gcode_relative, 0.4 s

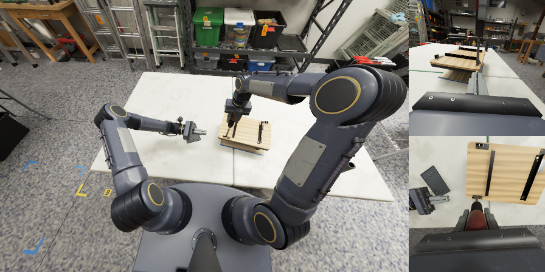R 482 -93 251, -2 7 -100, -1 -100 -7, 35. L 485 49 115, 0 -99 -10, -100 0 0, 2. Base. Camera 42 8 798, 52 5 -85, 10 -100 0

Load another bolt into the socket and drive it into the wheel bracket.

T1 G91 G1 X10.2 Y-50.4 Z-11.8 A19.4 B3.1 C0.5 S0.3
T2 G91 G1 X0.2 Y-1.1 Z0.1 A0.0 B0.0 C0.0 S0.3
